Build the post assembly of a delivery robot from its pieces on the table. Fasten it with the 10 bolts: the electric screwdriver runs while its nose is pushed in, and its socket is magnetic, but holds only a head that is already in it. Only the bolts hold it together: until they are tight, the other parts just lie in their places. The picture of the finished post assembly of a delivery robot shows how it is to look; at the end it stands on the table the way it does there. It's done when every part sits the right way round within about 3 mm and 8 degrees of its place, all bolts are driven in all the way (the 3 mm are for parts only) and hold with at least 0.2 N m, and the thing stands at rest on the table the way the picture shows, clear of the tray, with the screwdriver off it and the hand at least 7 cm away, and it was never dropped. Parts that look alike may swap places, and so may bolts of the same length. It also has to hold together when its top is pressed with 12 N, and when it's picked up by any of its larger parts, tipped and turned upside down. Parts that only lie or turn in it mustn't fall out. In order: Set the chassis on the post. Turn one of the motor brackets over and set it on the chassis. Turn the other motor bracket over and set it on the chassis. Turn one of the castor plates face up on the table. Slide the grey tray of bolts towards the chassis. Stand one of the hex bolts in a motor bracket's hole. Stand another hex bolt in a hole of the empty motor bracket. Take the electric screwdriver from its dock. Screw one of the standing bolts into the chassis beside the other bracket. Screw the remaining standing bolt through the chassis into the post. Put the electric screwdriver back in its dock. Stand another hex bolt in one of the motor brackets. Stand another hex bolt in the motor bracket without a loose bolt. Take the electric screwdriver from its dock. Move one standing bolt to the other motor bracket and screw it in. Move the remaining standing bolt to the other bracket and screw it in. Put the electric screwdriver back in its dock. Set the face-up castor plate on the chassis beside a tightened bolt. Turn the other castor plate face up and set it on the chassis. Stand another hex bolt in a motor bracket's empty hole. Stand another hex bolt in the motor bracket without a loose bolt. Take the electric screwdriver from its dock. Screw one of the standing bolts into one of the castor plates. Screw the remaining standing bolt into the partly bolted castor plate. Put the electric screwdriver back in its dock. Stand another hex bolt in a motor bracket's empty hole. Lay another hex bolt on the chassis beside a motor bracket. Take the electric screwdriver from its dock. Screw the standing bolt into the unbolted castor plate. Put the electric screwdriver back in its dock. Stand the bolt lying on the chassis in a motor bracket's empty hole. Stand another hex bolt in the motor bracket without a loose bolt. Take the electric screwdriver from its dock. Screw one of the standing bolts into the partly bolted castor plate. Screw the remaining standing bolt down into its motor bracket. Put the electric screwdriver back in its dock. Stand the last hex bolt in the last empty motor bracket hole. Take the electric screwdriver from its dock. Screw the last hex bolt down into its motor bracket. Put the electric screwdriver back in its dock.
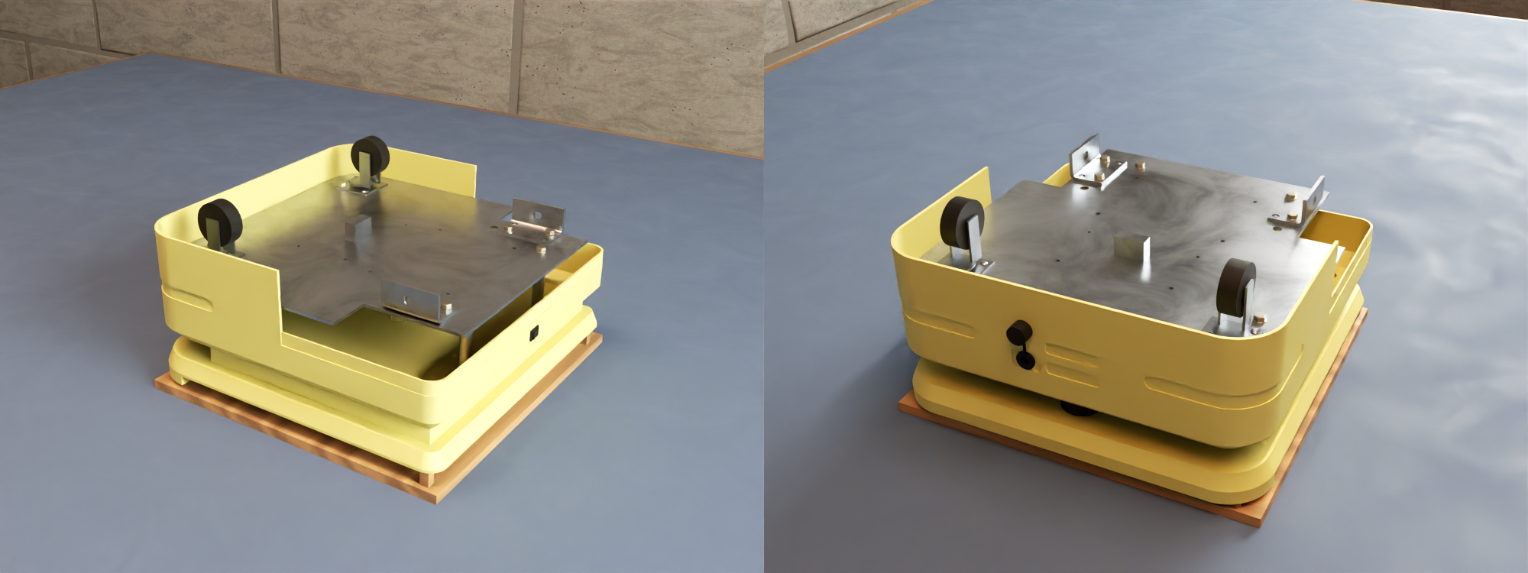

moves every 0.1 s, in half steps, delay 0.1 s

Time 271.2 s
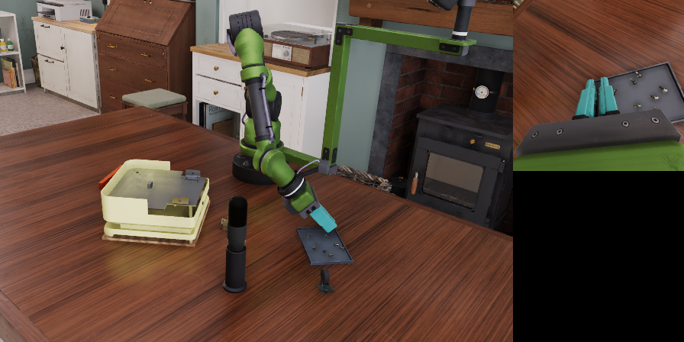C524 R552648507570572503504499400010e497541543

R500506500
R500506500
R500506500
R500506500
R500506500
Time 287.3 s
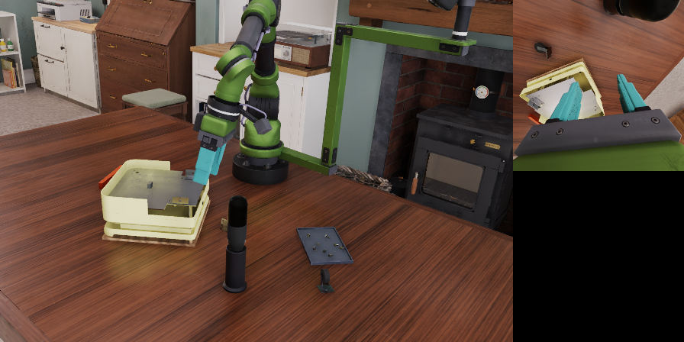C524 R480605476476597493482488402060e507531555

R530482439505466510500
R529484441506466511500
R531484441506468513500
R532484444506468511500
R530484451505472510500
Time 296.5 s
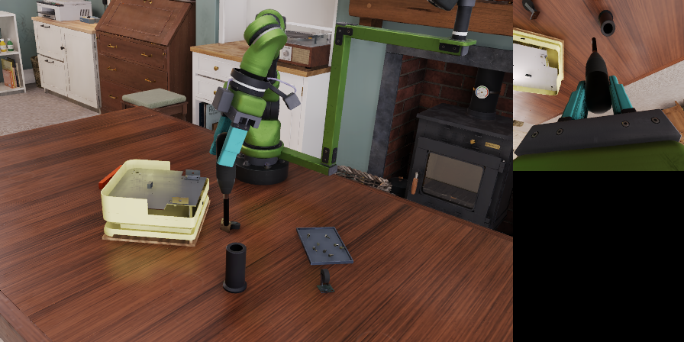C524 R486587460470595492537504407037e509540542

R432500576516490493500
R432502576514490492500
R432504576514490492500
R434506575514490492500
R434508575514490492500
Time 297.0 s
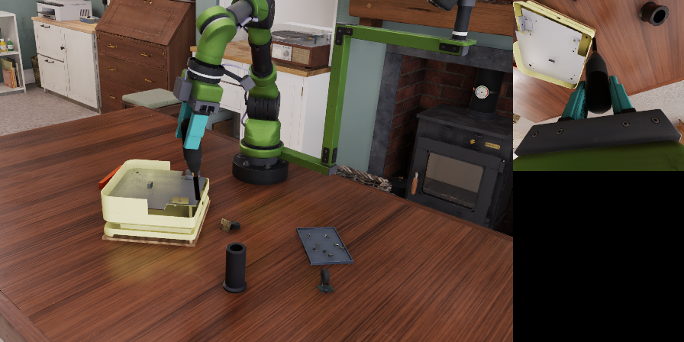C524 R468588481477597502547513412037e502531555

R442516566514490492500
R454526551511492494500
R474530529
R489530511
R499520502
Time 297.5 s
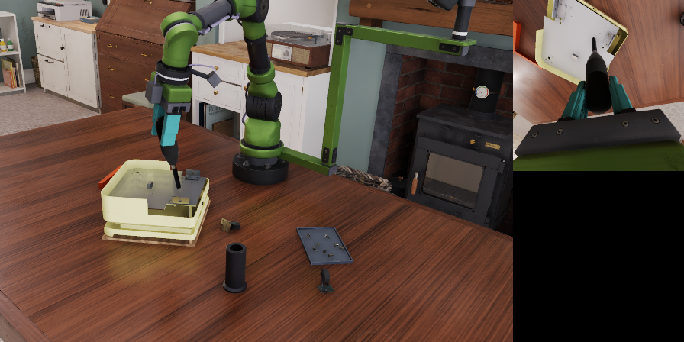C524 R455593496482598509554518418037e498529560

hold
hold
hold
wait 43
R500500500
R502504501
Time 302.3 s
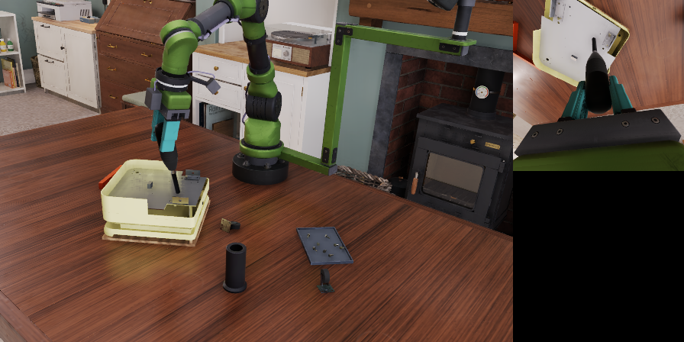C524 R455596496482598509554518418037e498529560

R502506501
R503504499
R502504501
R504504501
R500498500
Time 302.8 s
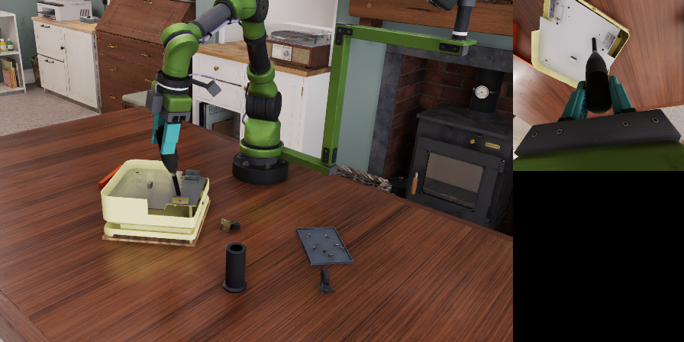C524 R455598496482598509554518418037e498529560

hold
hold
hold
hold
hold
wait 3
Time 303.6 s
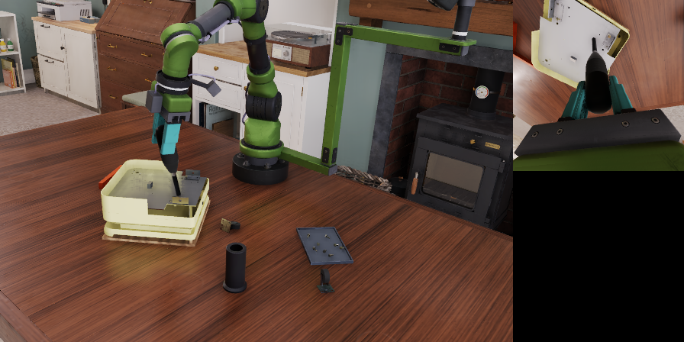C524 R455598496482598509554518418037e498529560

hold
hold
hold
hold
hold
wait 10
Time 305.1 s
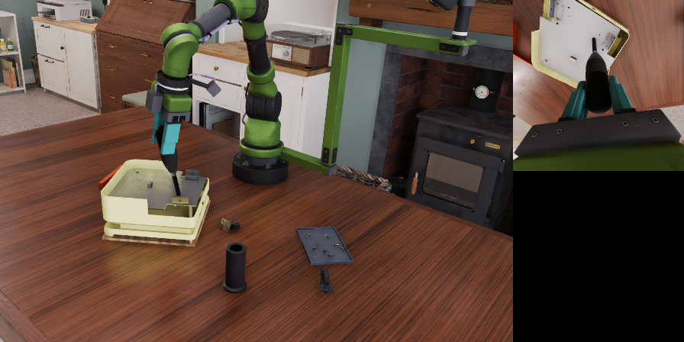C524 R455598496482598509554518418037e498529560

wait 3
R501484498
R500466494
R505454476501500498500
R511454455
R516468448
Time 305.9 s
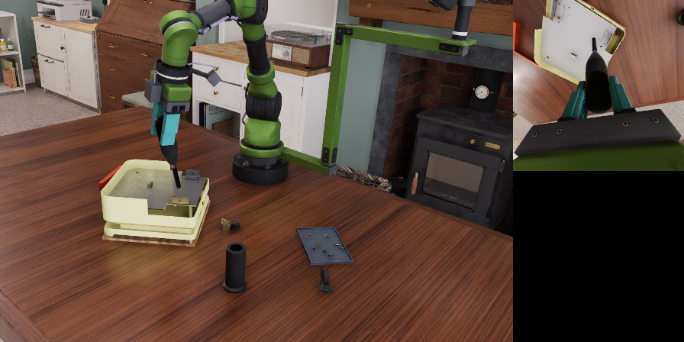C524 R456591492483598510554518418037e498530559

R515484455501500498500
R512502475
R507516492
R503516503
hold
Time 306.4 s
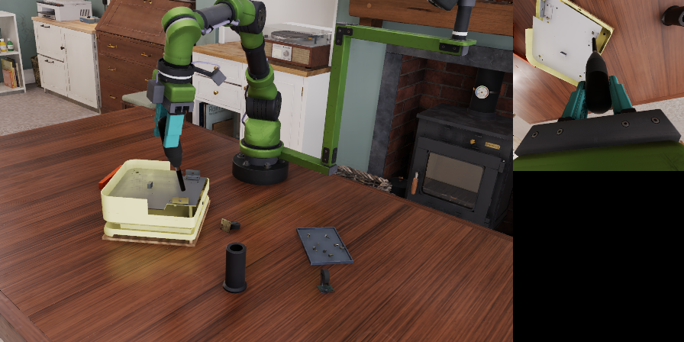C524 R459590485484598510554517418037e497534551

hold
R500498500
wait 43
R503502503
R506508507
R508512507
R504514506
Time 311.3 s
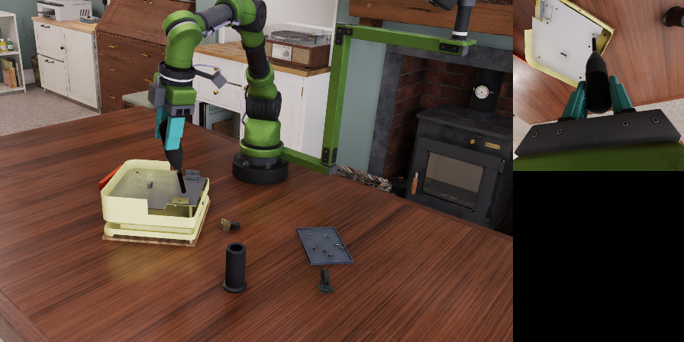C524 R459591486484598510554517418037e497534553

R502514505
R502512505
R502508505
R501506503
R501504503
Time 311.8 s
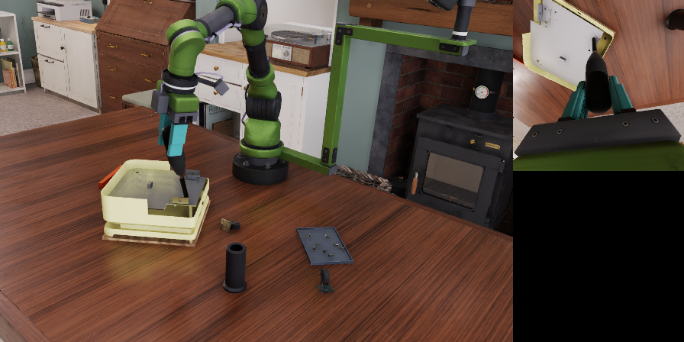C524 R460595487484598510554517418037e498533554

R501504503
hold
R500500500500498500500
R501500498500486496500
R503500499497472492500
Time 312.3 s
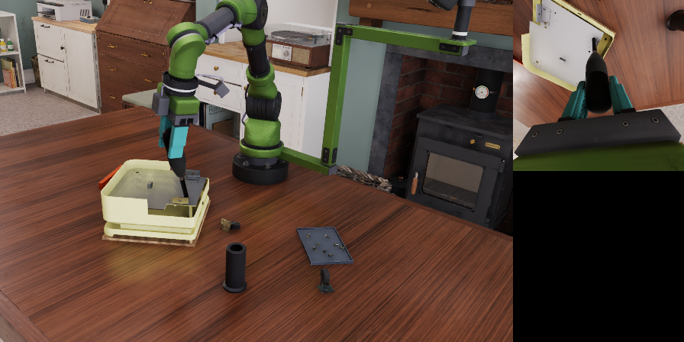C524 R460596488484598510554517418037e498532554

R503500499495464490500
R503500497494464487500
R503498497496464488500
R503498497495464490500
R503498499494464489500
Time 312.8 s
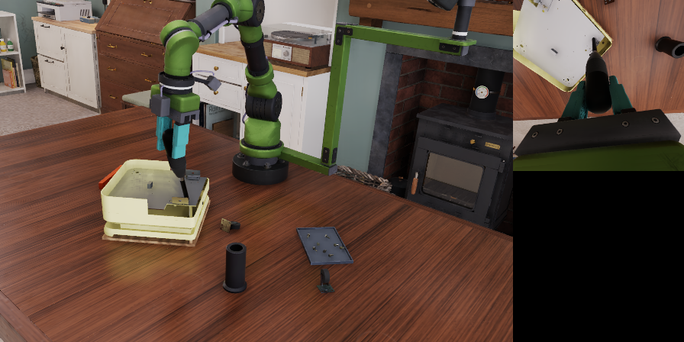C524 R461597487491600502577508437037e496531557

R503498499494462487500
R503498499495462490500
R504500500495464490500
R504500500494464489500
R504500500494464487500
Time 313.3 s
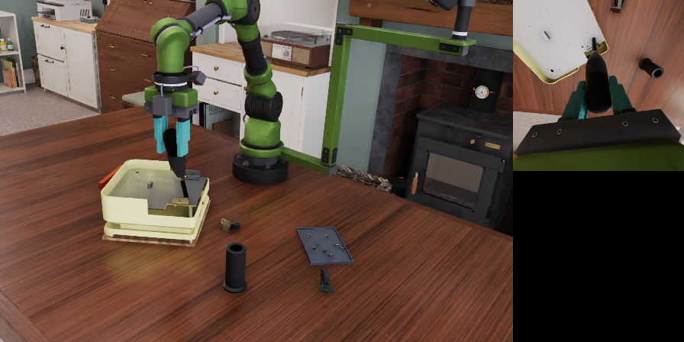C524 R462597487502600496594497467037e493531559

R504498500496464488500
R504498500495464490500
R504498500494464489500
R504498501494464487500
R503498499497476492500
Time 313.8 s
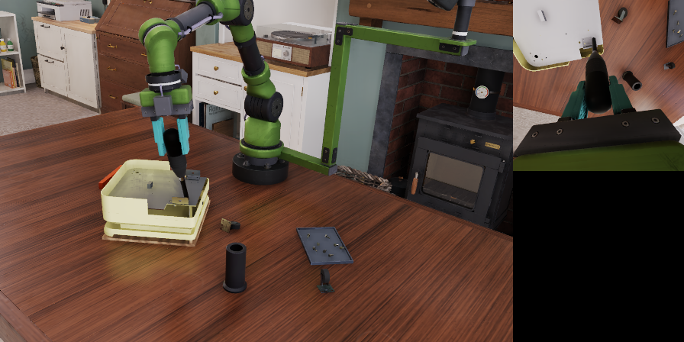C524 R463597487514599494599486500037e489532560

R501496498
R499490497
R499484497
R504476512487500506500
R514466531473500513500
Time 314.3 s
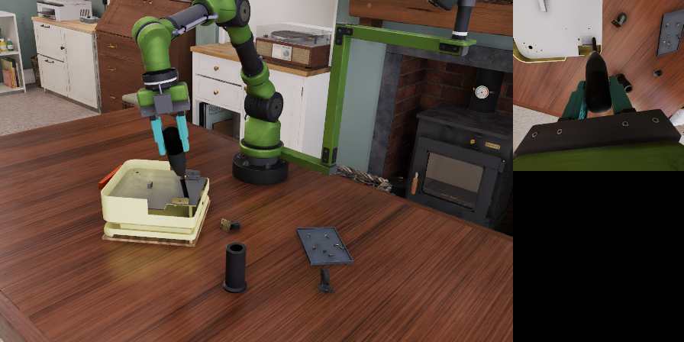C524 R463595486518598494598482511037e487533559

R518462541466500517500
R520466542466500515500
R513478528479500509500
hold
hold
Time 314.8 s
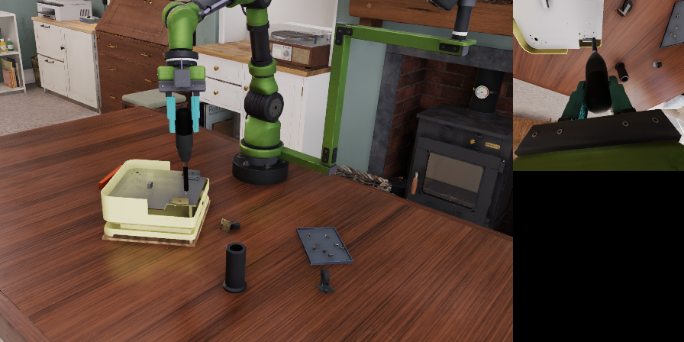C524 R467588495507595468599498514037e502523580

hold
hold
hold
hold
hold
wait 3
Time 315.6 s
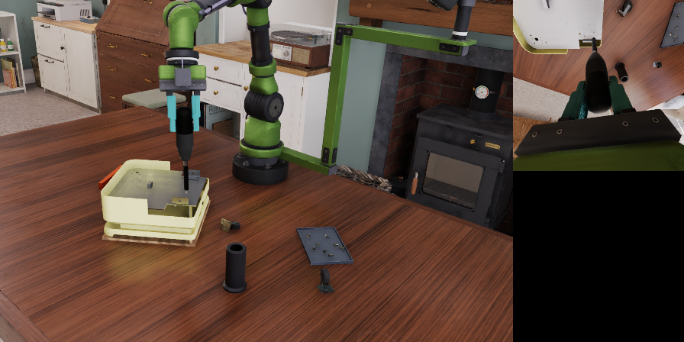C524 R467588495507595469599498514037e501523580

hold
hold
hold
hold
hold
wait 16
